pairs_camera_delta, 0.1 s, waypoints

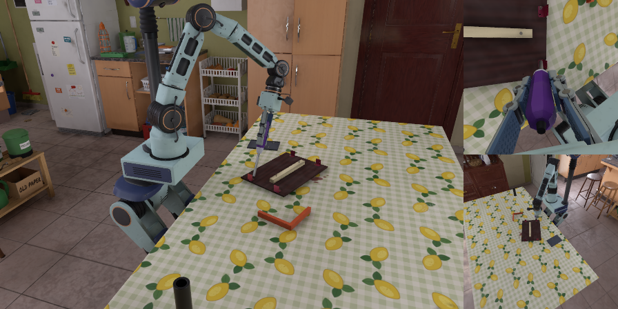R 120 -58 1417, -21 97 9, -43 0 -90, 28. Base. Camera 726, -3 -90 -43

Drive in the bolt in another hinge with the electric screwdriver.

position x=+9 y=-21 z=+1 rotation rx=+0.8 ry=+0.6 rz=-0.5 grip=-27 | base forward=+0 left=+0 turn_left=+0.0
